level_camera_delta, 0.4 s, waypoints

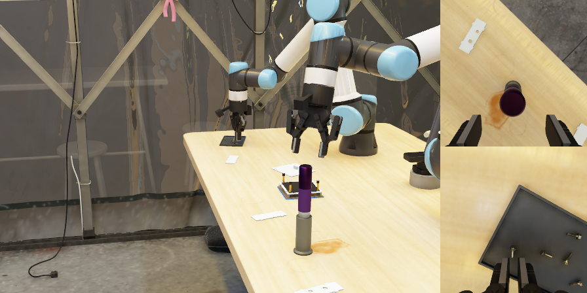R 69 613 2375, 0 100 1, -34 -1 94, 8. L 211 389 1376, -16 96 -22, -82 0 58, 63. Camera 656, 0 27 96, 100 1 0

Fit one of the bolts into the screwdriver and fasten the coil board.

R500514500500499500501 L500500500
